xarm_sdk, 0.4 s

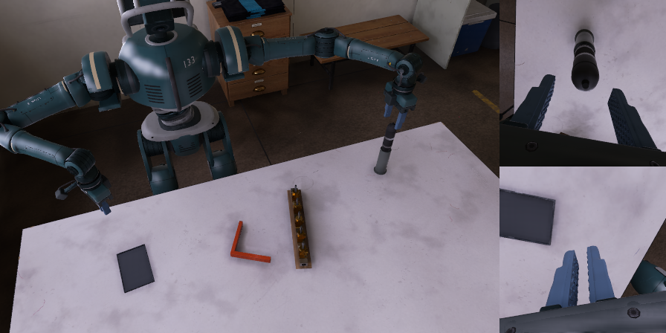R 333 -301 172, 0 1 -100, -86 -50 -1, 12. L 340 685 253, 0 -2 -100, 100 0 0, 58. Base. Camera 1198 -37 1123, -67 16 -72, 29 96 -5
right.set_servo_cartesian([332.6, -301.4, 172.2, -179.6, 0.1, -59.8])
right.set_gripper_position(90)
left.set_servo_cartesian([339.6, 685.0, 253.2, -179.8, 1.4, 90.1])
left.set_gripper_position(448)
base.move(0.0, 0.0, 0.0)

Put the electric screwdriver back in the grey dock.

right.set_servo_cartesian([332.5, -301.3, 172.3, -179.6, 0.1, -59.8])
left.set_servo_cartesian([339.9, 685.8, 285.6, -179.6, 1.4, 90.1])
base.move(0.1, -0.1, 0.0)
